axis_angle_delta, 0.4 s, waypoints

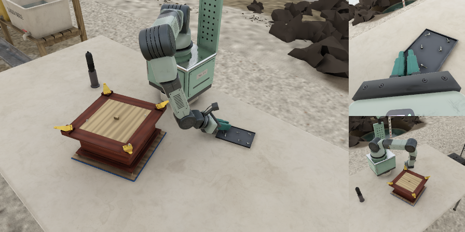R 56 322 783, -79 40 -47, 45 89 0, 10. Camera 862 762 1583, -56 -52 -64, -68 73 0

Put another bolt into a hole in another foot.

position: 0.0 0.0 -0.3; gripper: 0.0
